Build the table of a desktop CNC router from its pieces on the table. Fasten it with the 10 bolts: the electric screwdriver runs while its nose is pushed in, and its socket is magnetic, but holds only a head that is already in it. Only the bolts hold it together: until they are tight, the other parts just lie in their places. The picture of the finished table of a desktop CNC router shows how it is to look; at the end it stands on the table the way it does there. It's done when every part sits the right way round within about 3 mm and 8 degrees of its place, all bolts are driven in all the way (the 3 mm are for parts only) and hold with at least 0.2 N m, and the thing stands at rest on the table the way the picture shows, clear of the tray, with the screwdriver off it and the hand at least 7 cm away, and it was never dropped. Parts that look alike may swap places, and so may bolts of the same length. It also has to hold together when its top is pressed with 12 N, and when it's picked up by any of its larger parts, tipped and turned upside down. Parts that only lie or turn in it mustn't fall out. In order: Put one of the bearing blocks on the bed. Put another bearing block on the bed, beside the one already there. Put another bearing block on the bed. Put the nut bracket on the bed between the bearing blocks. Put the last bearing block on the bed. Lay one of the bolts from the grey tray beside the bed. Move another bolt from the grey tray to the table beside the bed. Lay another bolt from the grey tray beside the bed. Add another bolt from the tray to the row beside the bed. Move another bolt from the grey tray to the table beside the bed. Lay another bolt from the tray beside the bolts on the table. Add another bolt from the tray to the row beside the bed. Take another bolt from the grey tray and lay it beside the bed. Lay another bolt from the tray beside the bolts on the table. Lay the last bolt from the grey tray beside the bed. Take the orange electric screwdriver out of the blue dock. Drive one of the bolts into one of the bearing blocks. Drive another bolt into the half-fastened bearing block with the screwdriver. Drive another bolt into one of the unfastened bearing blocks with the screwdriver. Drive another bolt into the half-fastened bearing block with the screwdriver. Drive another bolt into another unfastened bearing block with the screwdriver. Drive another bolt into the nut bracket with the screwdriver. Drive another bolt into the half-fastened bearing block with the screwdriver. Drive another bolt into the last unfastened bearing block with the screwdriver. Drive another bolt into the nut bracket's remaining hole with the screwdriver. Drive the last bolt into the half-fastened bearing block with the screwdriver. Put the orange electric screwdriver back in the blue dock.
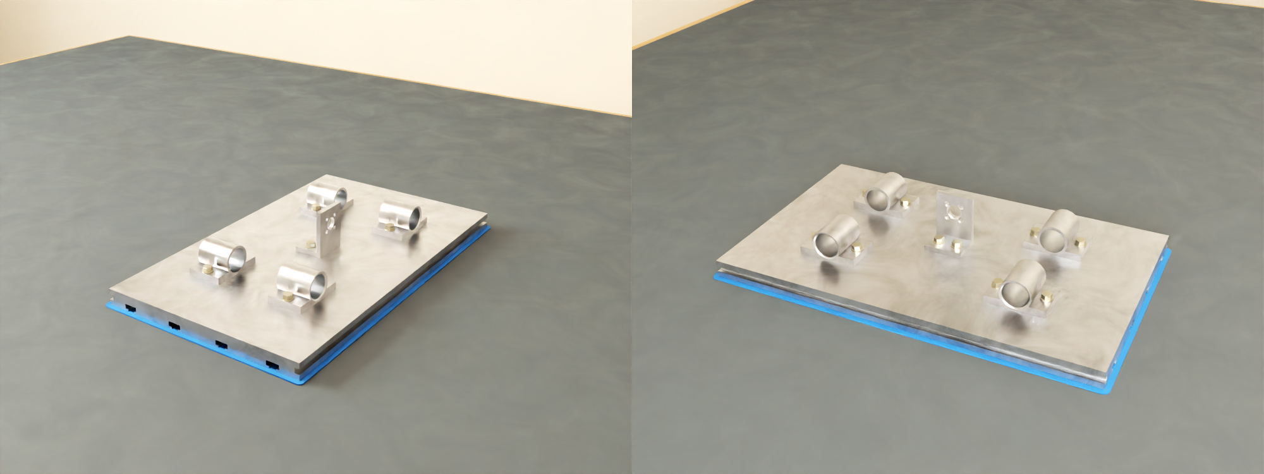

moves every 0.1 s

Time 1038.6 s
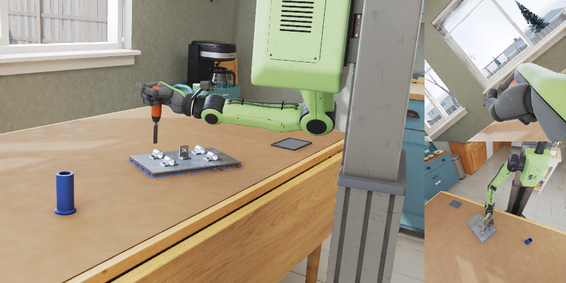C514 R451561598411509456455469584000t535565602i520539566m505538566r490535560e576564579

R513501474515495501500i501508492
R507500486508498501500
R503498496503499500500
hold
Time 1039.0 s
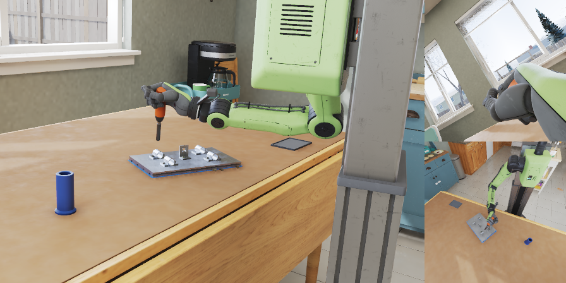C514 R456562589412515454453454575000t535565602i520539566m506538566r490535560e579565578

hold
Rm500509493
hold
R500500500r499508494
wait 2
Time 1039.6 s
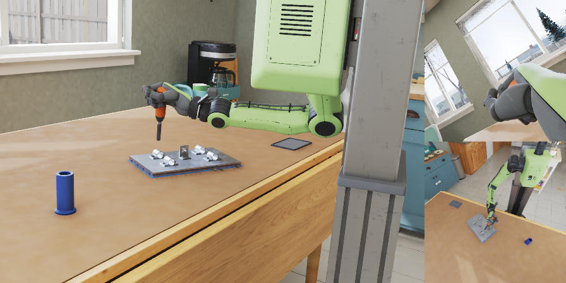C514 R456562589413515453452454575000t535565602i520539566m506538566r490535560e580565578

hold
R502499495503500500500
R506500487508499501500
R511500480512498502500
R514499476514498503500m499509493
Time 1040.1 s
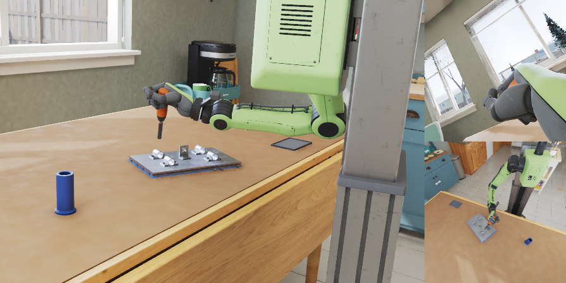C514 R458562585413518454452447570000t535565602i520539566m506538566r490535560e582565576

R516499475516498504500
R517498475517498504500
R517497475517498504500i500508491
R515496479514499504500
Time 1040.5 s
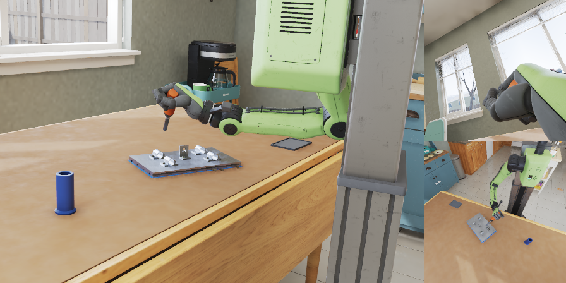C514 R465562574413522457455429554000t535565602i520539566m505538566r490535560e589564571

R509498488508499503500
hold
hold
hold
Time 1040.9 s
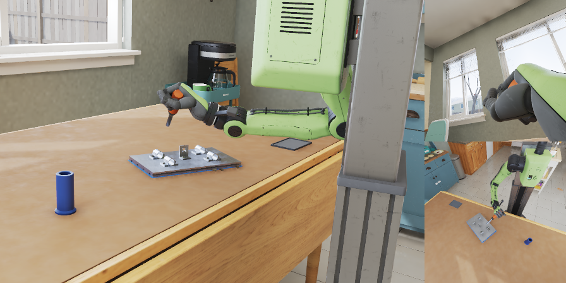C514 R468562571412522458457424549000t535565602i520539566m505538566r490535560e590564569

hold
hold
hold
hold
hold
hold
hold
hold
Rm500510494
Ri501508491
hold
hold
hold
hold
hold
Rm499509493
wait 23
Rm500509493
Rr499507493
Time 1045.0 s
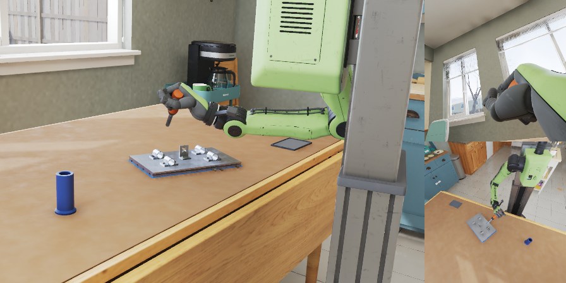C514 R468562571412522457457424549000t535565602i520539566m505538566r490535560e590564570

hold
hold
hold
hold
Rm500510494
Ri501508492
Rr499508494
hold
hold
hold
Rm499509493
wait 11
Ri500508491
hold
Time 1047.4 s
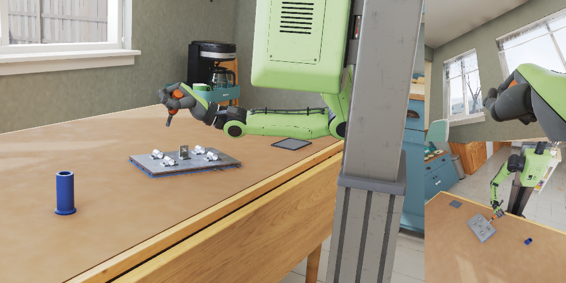C514 R468562571412522457457424549000t535565602i520539566m505538566r490535560e590564570

hold
hold
hold
Ri501508491
hold
hold
hold
hold
hold
hold
Rr499508494
hold
hold
hold
hold
hold
hold
hold
hold
hold
Rm500510494
hold
hold
hold
hold
hold
hold
hold
Rm499509493
hold
hold
hold
hold
hold
hold
hold
hold
hold
hold
hold
hold
hold
hold
hold
hold
hold
hold
Rm500509493
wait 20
Rm499510494
Rr499507493
hold
hold
hold
hold
hold
Rm500509493
hold
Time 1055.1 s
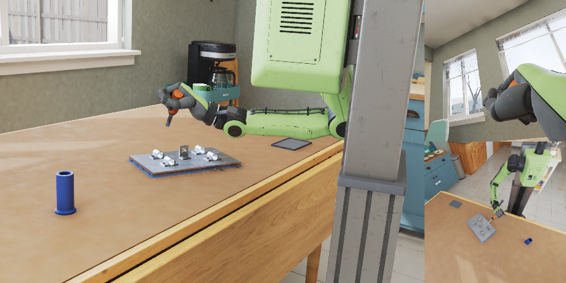C514 R468562571412522457457424549000t535565602i520539566m505538566r490535560e590564570

hold
hold
hold
hold
Rr499508494
Ri501508492
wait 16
Rr500508494
hold
hold
Rm499510494
Ri500508491r499508494
hold
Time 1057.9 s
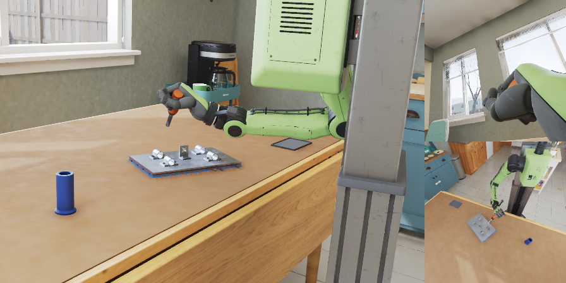C514 R468562571412522457457424549000t535565602i520539566m505538566r491535560e590564570

hold
hold
hold
Rr499508494
Rm500509493
hold
hold
Rr498507494
hold
Ri501508491
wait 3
Rr500507493
hold
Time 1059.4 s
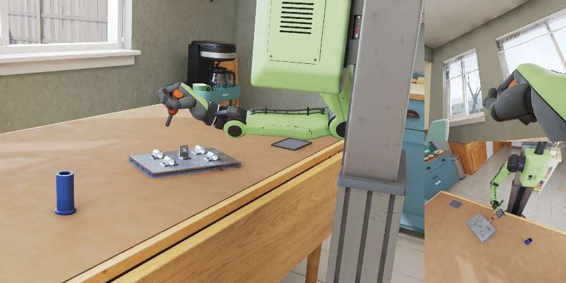C514 R468562571412522457457424549000t535565602i520539566m505538566r490535560e590564570

hold
hold
hold
hold
hold
hold
hold
Rr499508494
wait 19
Rr498508494
hold
hold
hold
hold
Rr499508494
hold
hold
Rr500508494
hold
hold
hold
hold
hold
hold
hold
hold
hold
Rr499507493
hold
B500500501
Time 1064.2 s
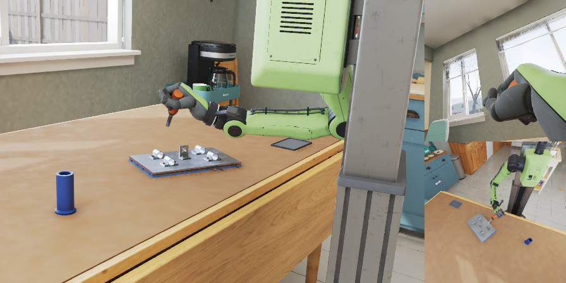C514 R468562571412522457457424549000t535565602i520539566m506538566r491535560e590564570

R500498499 B500500506
R500497498 B500500514
R500495497501499499500 B500500523
R500494497501498499500 B500500531
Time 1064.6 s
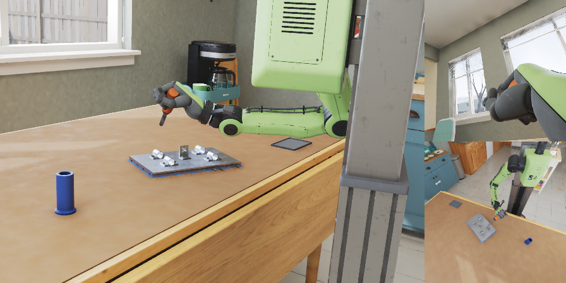C514 R465560568414522454455424547000t535565602i520539566m506538566r491535560e588563571

R500494497 B500500539
R501494496500498500500 B500500546
R501494495 B500500551
R501494496500498499500r498508494 B500500557
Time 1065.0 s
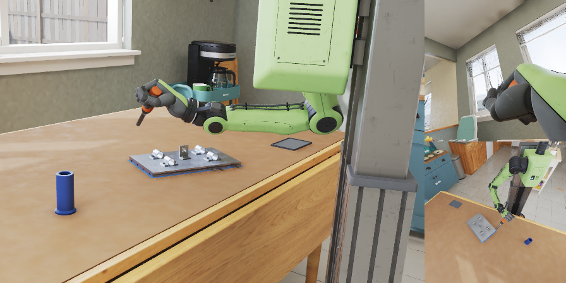C514 R456558554422522441448424540000t535565602i520539566m506538566r491535560e577562576

R502495497 B500500564
R502495497501498499500 B500500569
R502495497 B500500572
R502496498501499500500r499508494 B500500576
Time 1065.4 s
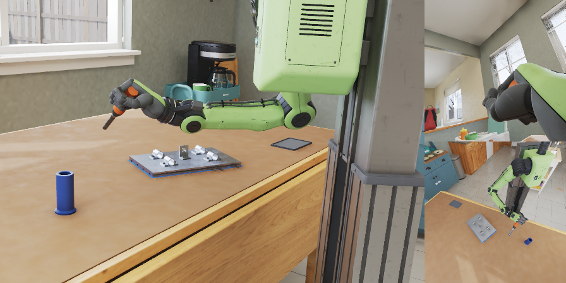C514 R447556531438523425440425527000t535565602i520539566m505538566r490535560e560561581

R502496498500499500500 B500500580
R502497498 B500500582
R502497498501499500500 B500500583
Rr500508494 B500500584
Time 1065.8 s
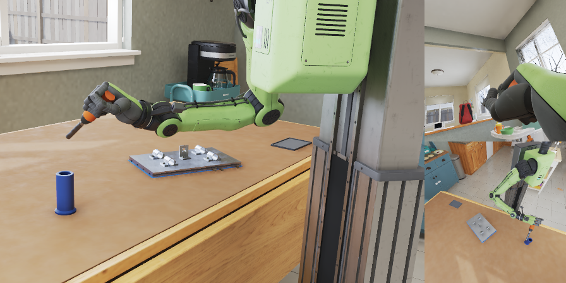C514 R441555500462523410435425509000t535565602i520539566m505538566r490535560e538560580

R501498499 B500500585
B500500584
B500500582
R500501500 B500500579
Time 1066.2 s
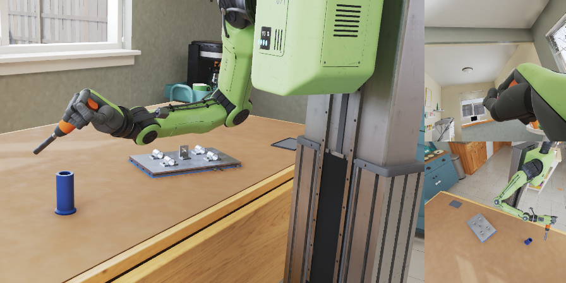C514 R443555471485523404435425492000t535565602i520539566m506538566r491535560e516560573

R499501500 B500500575
R498502500 B500500572
R498502500500501500500 B500500568
R498502500 B500500563
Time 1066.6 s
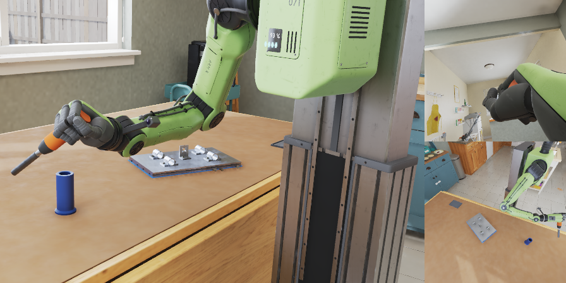C514 R447556450503523403437425481000t535565602i520539566m506538566r491535560e499561562

R499502500501501501500 B500500557
R498504500501502501500r499507494 B500500550
R497505500 B500500543
R497505500500502501500 B500500536
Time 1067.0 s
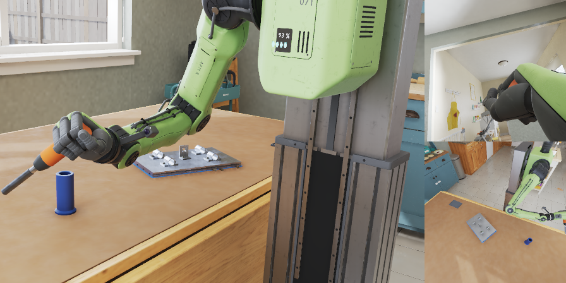C514 R454557433517523404441424472000t535565602i520539566m506538566r491535560e490562552

R497505500 B500500529
R497505500 B500500521
R497505500501501501500 B500500513
R497505500501502501500
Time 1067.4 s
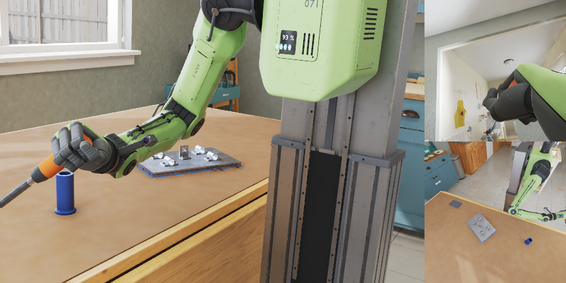C514 R456560427520523405443424470000t535565602i520539566m506538566r491535560e487563546

R497505500500502501500 B497500501
R498504500r498507493 B491500499
R499502501 B484500499
B477500500
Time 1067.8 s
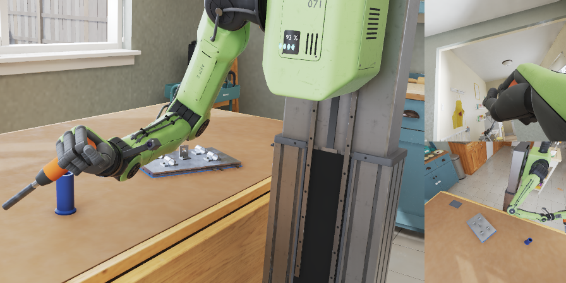C514 R458562430519522404442424471000t535565602i520539566m505538566r490535560e490564548

Rm499510494 B471500500
Rr499508494 B465500500
B459500500
Rr500508494 B453500500
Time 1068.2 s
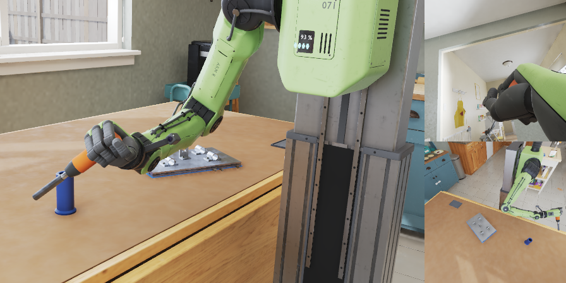C514 R465562441519522404442424471000t535565602i520539566m505538566r490535560e498564560

R501499501 B448500500
B444500500
Rm500509493 B440500500
B436500499
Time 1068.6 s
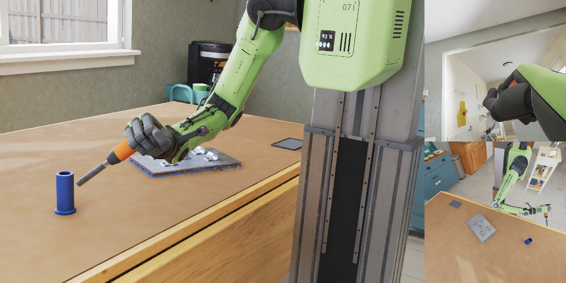C514 R479562461519522404442424471000t535565602i520539566m505538566r491535560e512564579

B433500499
B430500500
B429500500
B427500500
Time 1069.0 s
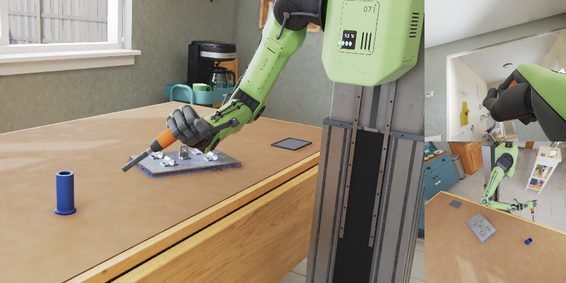C514 R498562489519522404442424471000t535565602i520539566m505538566r491535560e529564604

B426500500
B426500500
B427500500
B428500500
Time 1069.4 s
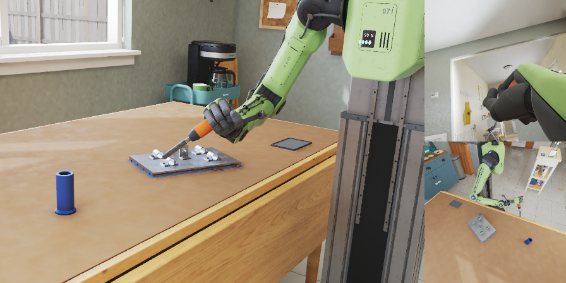C514 R517561515519522404442424471000t535565602i520539566m505538566r491535560e547564630

B429500500
B431500499
B434500499
B438500500
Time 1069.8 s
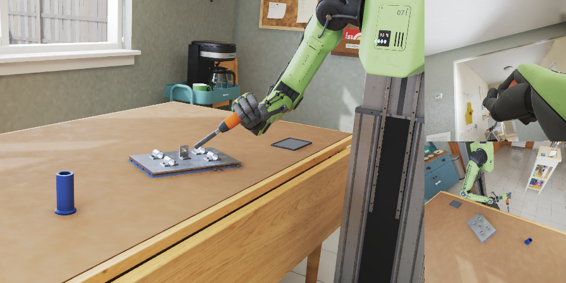C514 R534561539519522404442424471000t535565602i520539566m505538566r491535560e565564654

B442500500
B446500500
B451500500
B456500500
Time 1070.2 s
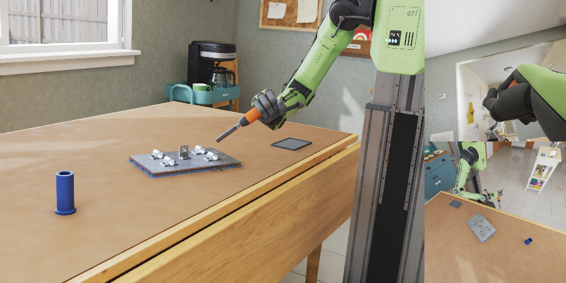C514 R547561558519522404442424471000t535565602i520539566m505538566r491535560e578564674

B462500500
Rr498507494 B467500500
B474500500
B481500500
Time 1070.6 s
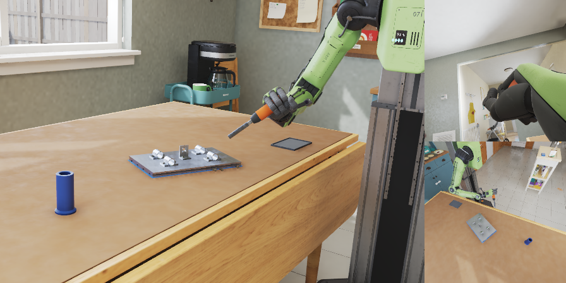C514 R554561567519522404442424471000t535565602i520539566m505538566r490535560e586564685

B487500500
hold
Rr500508494
hold
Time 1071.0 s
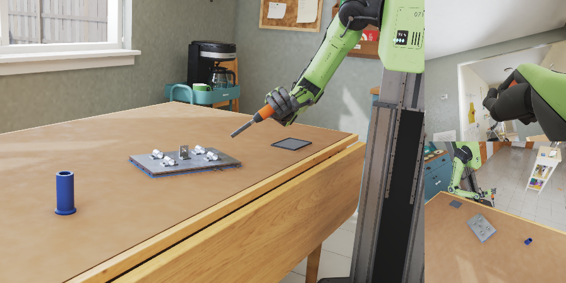C514 R555562570519522404442424471000t535565602i520539566m505538566r490535560e588564688

hold
hold
hold
hold
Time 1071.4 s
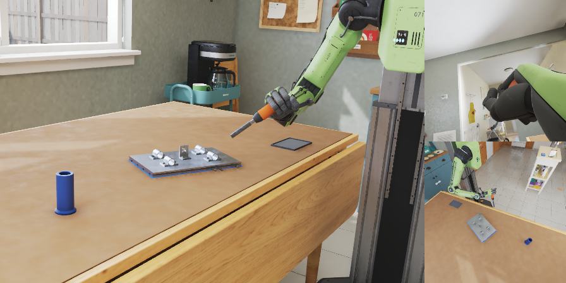C514 R555561570519522404442424471000t535565602i520539566m505538566r491535560e588564688

Ri501507491
hold
hold
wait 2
R500497500
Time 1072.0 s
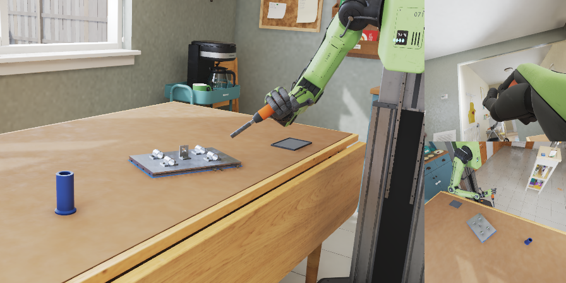C514 R555561570519522404442424471000t535565602i520539566m505538566r491535560e588564688

R500490500e500490500
R501482500i501508491e500483500
R501479500e500480500
R500483500e500482500
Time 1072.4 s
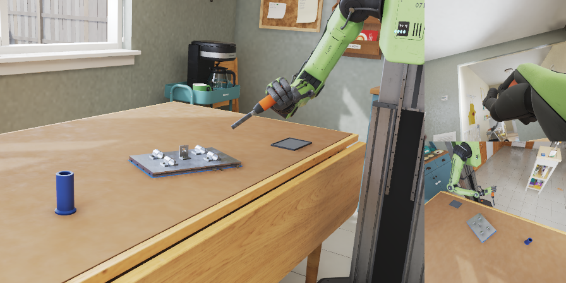C514 R555554570519522404442424471000t535565602i520539566m505538566r491535560e588558688

R500491501
hold
R500499500
hold
hold
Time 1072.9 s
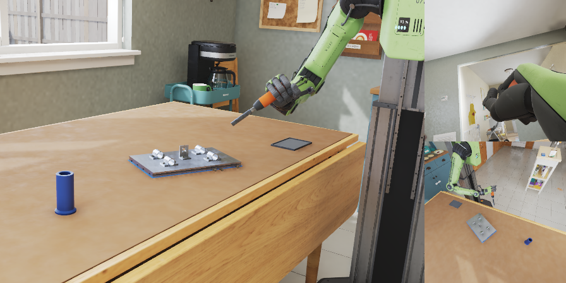C514 R555553570519522404442424471000t535565602i520539566m505538566r491535560e588555688

hold
Rm500510494
hold
R500500500
R497504498502502500500r498507493
R493509496505505500500i500508491
R488514495507507500500
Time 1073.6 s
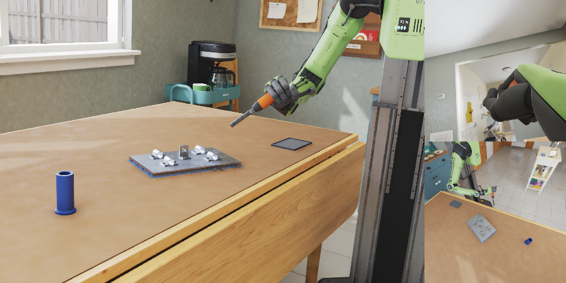C514 R554555569516525404441425471000t535565602i520539566m506538566r490535560e589556687

R485518494508508499500
R483522494509509499500
R482525494511510498500
R482528494513510498500r500508494
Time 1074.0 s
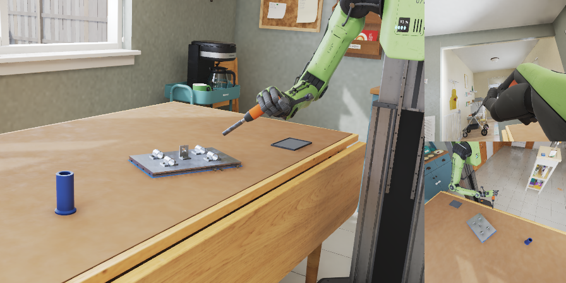C514 R546565566504537407436430469000t535565602i520539566m506538566r490535560e591559683

R482531495514511497500
R483533496515510497500m499509493
R486534497515510496500
R489534498515509496500
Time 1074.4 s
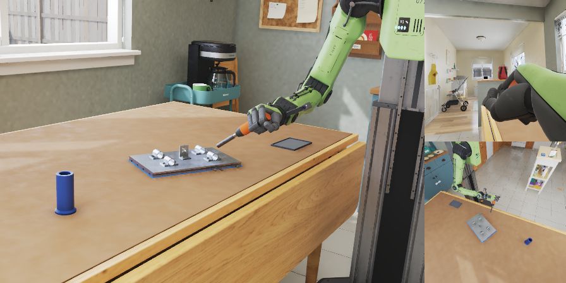C514 R539578565494553415429438466000t535565602i520539566m505538566r491535560e594563677

R491533499516508495500
R494533500516507495500
R496532500516506494500i501508492
R499531500516506494500
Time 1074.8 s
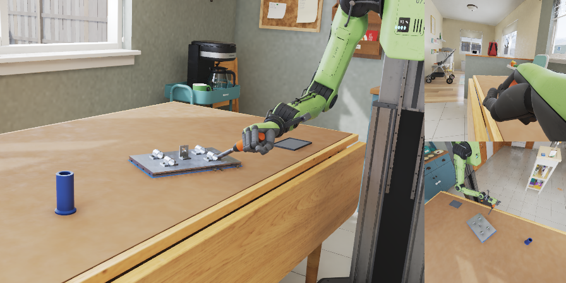C514 R535595565490573432420454462000t535565602i520539566m505538566r491535560e597566670

R501528500515504494500
R503525501514503494500
R504522502512503494500
R505519501511502494500
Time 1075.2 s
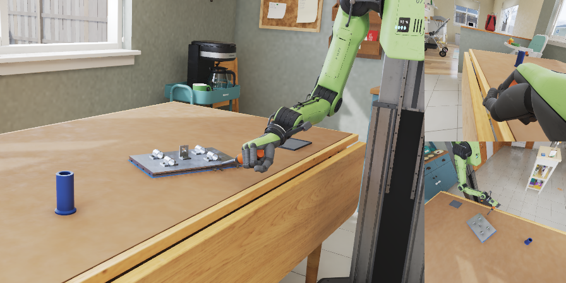C514 R536607566494585448414469459000t535565602i520539566m505538566r491535560e599568664

R506517501510501495500
R505513501508501496500
R504510501507501497500
R503505500504500498500
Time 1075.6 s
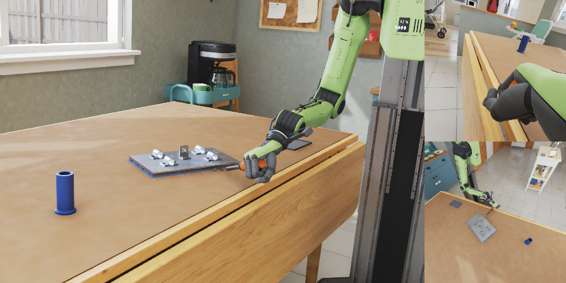C514 R539614567499591459412480457000t535565602i520539566m505538566r491535560e601569660

R501502500
R500500501501500500500
hold
Rm500509494
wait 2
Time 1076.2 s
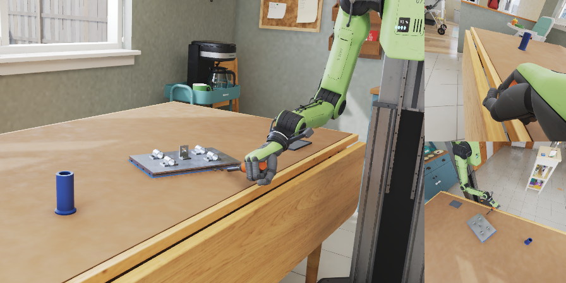C514 R539615567500592460412481457000t535565602i520539566m505538566r491535560e601569659

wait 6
Ri502508491
Rm500509493r499507493
hold
Ri501508491
hold
hold
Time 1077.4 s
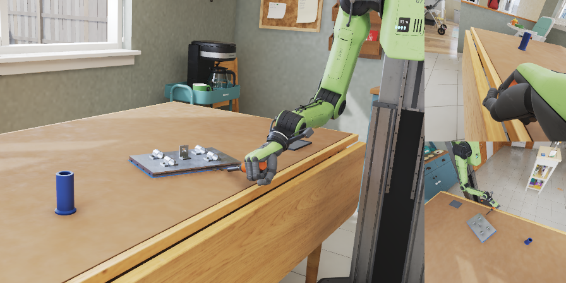C514 R539615567500592460412481457000t535565602i521539566m506538566r490535560e601569659

Ri500508491
R498500501502500500500
R496506505505499500500r499508494
R494512509508499501500
R495511508507499501500
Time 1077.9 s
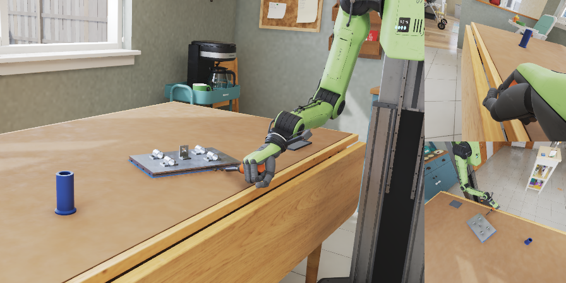C514 R538618569500594466413483455000t535565602i520539566m506538566r490535560e600569659

R497506504
R499502502
R499500502
R499501503
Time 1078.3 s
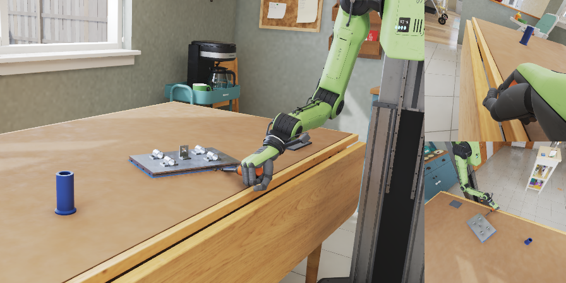C514 R537619570500595468413484454000t535565602i520539566m506538566r490535560e599569659

R499501503
R499501502
hold
hold
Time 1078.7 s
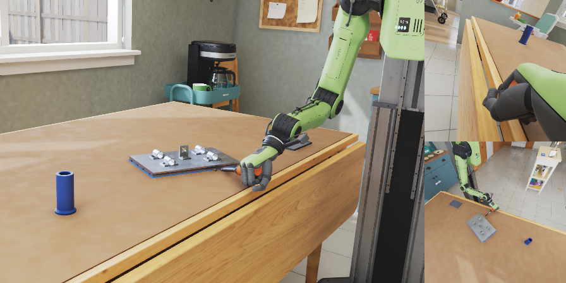C514 R537620571499595469413484454000t535565602i520539566m506538566r490535560e599569659

hold
R501500500
hold
hold
hold
hold
hold
Rm499510494
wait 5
R501500498
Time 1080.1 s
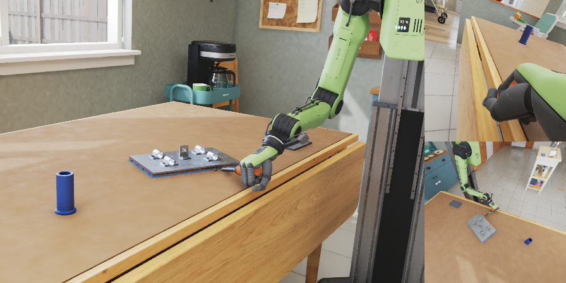C514 R537620571499595469413484454000t535565602i520539566m505538566r490535560e599569659

R500500495
Rm500509493
R500500498
hold
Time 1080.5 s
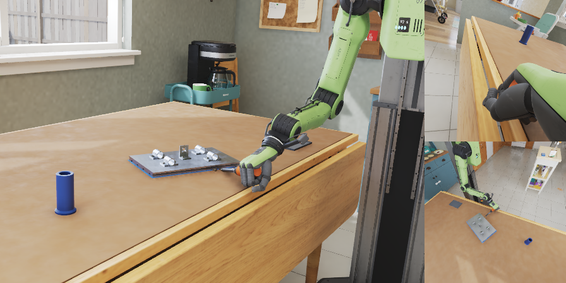C514 R536620570499595469413484454000t535565602i520539566m505538566r490535560e598569658

hold
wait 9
R501500500
R499501504
R497501507500501501500
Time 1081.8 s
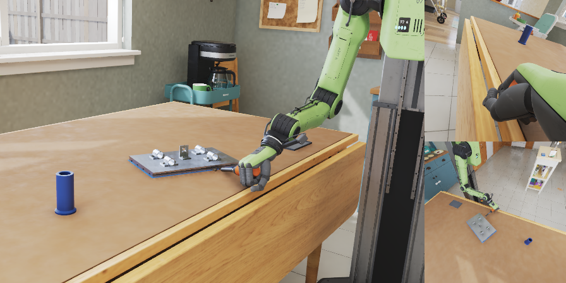C514 R535620571499595469413484454000t535565602i520539566m505538566r490535560e598569659

hold
hold
hold
hold
